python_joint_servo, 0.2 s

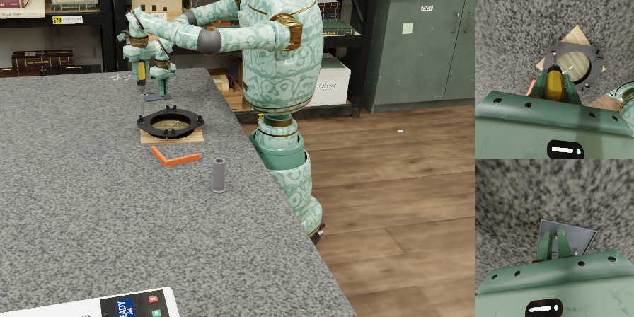R joints 71 44 -83 103 97 -99 -34, 465 -203 26, 0 0 -100, 83 56 0, 12. L joints 102 20 -86 68 129 -117 26, 596 122 225, 0 0 -100, -88 -47 0, 29. Torso joints 279. Base. Camera 816 2150 975, -25 -84 -47, -96 27 4
right.servo_j([1.246, 0.760, -1.446, 1.805, 1.700, -1.734, -0.585])
right.gripper.move(0.012)
left.servo_j([1.774, 0.340, -1.500, 1.194, 2.250, -2.037, 0.458])
left.gripper.move(0.029)
torso.move(0.279)
base.move(0.000, 0.000, 0.000)

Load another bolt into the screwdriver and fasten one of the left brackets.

right.servo_j([1.249, 0.755, -1.453, 1.805, 1.699, -1.731, -0.466])
left.servo_j([1.775, 0.341, -1.500, 1.195, 2.252, -2.038, 0.459])
left.gripper.move(0.019)
